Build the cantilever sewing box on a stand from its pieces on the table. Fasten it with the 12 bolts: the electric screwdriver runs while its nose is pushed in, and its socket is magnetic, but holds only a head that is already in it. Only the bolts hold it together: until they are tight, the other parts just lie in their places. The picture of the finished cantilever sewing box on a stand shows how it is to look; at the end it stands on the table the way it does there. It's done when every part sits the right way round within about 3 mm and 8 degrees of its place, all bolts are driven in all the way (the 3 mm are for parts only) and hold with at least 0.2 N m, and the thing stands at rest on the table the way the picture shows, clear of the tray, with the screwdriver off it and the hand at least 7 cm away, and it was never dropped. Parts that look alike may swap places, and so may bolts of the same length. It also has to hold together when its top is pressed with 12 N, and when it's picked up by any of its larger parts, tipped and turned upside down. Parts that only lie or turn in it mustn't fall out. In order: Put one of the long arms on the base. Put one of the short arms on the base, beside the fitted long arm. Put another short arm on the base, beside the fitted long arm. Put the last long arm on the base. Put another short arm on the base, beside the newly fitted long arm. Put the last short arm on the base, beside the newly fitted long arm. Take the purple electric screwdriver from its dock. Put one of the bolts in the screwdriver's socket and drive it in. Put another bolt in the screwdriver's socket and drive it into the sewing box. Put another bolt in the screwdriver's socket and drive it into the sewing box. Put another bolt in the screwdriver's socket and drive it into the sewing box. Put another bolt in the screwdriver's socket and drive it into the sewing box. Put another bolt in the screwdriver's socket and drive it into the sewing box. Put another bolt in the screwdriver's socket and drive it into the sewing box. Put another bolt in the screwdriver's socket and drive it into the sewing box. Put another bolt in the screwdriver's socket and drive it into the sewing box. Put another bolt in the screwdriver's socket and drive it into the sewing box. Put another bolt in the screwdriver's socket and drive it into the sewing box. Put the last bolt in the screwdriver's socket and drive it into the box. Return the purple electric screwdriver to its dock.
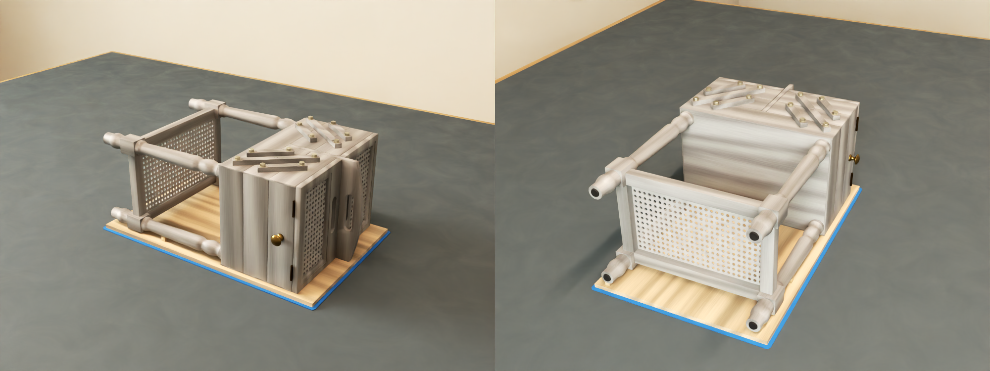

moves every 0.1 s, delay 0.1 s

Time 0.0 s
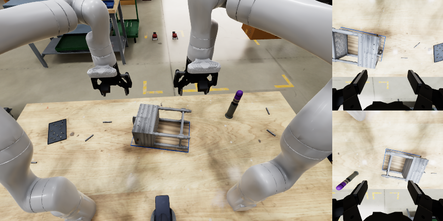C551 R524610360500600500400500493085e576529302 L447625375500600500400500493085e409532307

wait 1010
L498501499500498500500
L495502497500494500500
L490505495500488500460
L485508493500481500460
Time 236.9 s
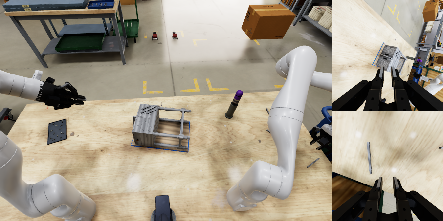C551 R686689348499600500452500588024e617590379 L408633372563570534561429534016e401531298

R501507501
hold
hold
hold
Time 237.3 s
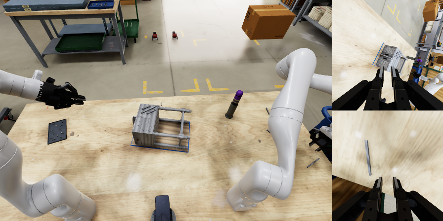C551 R687692348500600500453500588024e618592379 L408633372563570534561429534016e401531298

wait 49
R501501498
R503503495
R505505489
R506506485
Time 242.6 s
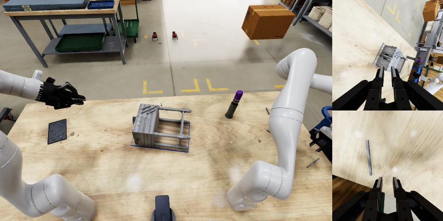C551 R687692347500600500453500588024e619592379 L408633372563570534561429534016e401531298

R508507482
R508508481500500500491
R506510484
R504512488
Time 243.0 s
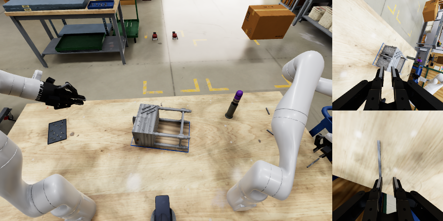C551 R690695340500600500453500588024e625593376 L408633372563570534561429534016e401531298

R502512493
R501509496
R500506500
R500504499
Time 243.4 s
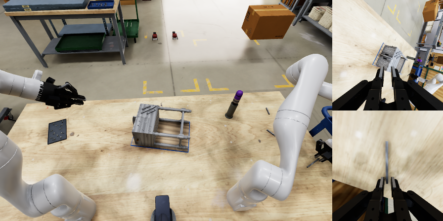C551 R692700337500600500453500588015e628596375 L408633372563570534561429534016e401531298

R500502500
R500501500
R500500500500500500485
hold
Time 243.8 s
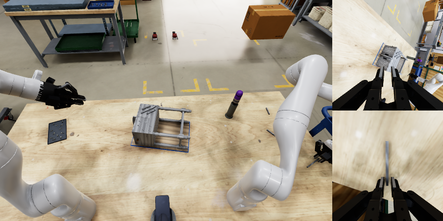C551 R692701336500600500453500588015e628596376 L408633372563570534561429534016e401531298

hold
hold
hold
hold
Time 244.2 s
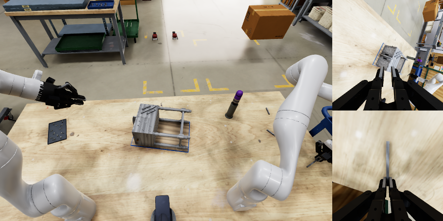C551 R692701336500600500453500588005e628596375 L408633372563570534561429534016e401531298

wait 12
R500499500
R500496500
R499491500500499500500e498497500
R497487502500497501500
R489484503500493502500
